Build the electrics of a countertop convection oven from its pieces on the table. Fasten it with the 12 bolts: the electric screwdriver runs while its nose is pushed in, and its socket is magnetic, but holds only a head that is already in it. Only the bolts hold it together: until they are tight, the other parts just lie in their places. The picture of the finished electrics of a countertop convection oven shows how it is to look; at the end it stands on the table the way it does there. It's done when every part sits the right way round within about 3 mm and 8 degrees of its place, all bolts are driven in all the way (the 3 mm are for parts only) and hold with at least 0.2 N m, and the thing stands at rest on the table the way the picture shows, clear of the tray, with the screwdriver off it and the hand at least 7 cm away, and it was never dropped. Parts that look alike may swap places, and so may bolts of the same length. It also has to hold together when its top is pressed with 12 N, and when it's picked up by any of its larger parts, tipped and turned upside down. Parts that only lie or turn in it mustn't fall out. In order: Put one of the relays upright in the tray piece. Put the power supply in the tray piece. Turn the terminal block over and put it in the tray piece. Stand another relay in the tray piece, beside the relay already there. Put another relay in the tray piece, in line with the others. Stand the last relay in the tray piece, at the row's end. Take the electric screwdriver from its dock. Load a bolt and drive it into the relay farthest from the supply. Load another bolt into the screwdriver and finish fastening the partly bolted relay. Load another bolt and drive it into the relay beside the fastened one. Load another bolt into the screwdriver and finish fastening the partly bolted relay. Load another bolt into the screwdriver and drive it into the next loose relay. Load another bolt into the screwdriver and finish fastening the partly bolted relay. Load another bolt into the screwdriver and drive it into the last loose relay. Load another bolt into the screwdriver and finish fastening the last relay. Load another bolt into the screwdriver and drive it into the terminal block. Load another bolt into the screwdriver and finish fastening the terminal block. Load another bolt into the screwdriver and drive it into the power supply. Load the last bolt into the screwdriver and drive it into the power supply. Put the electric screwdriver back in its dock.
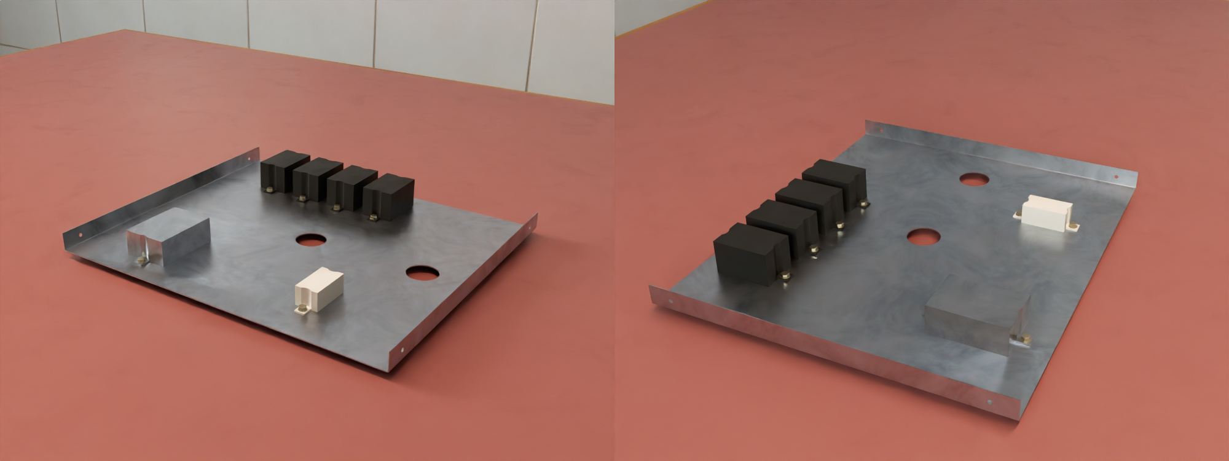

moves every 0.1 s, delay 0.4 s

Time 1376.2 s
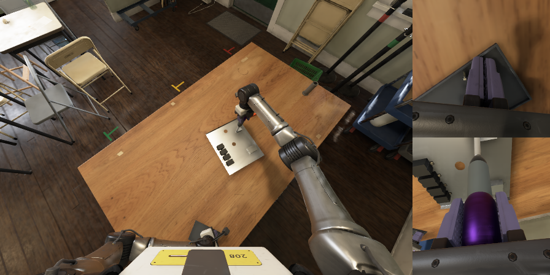C569 R554674343510597478588501548036e582620279 L511719196528595512537501407002e418657198 E500569

hold
hold
hold
hold
hold
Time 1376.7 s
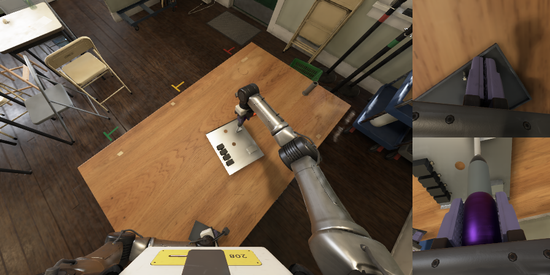C569 R554674343510597478588501548036e582620279 L511719196528595512537501407002e418657198 E500569

hold
hold
hold
hold
hold
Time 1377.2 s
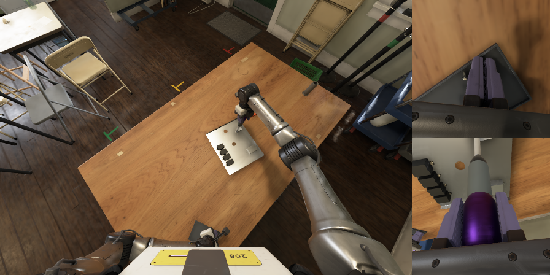C569 R554674343510597478588501548036e582620279 L511719196528595512537501407002e418657198 E500569

hold
hold
hold
hold
hold
